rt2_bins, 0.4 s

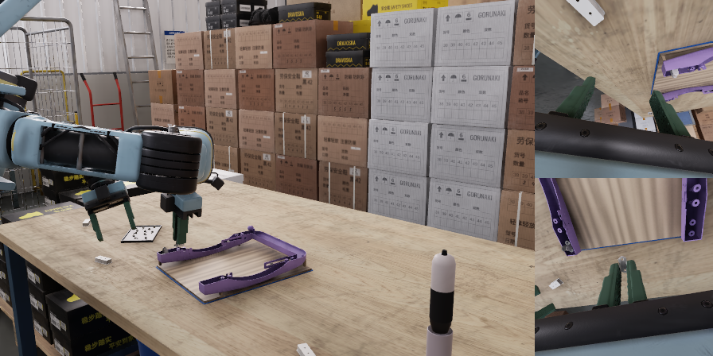R 444 -238 125, 2 20 -98, -13 -97 -20, 10. L 399 -12 100, -10 -63 -77, 85 -46 26, 76. Base. Camera -189 -1209 514, 67 71 -22, 72 -69 -2

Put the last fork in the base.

0 145 67 111 98 131 123 236 121 150 110 189 100 64 78 128 128 128
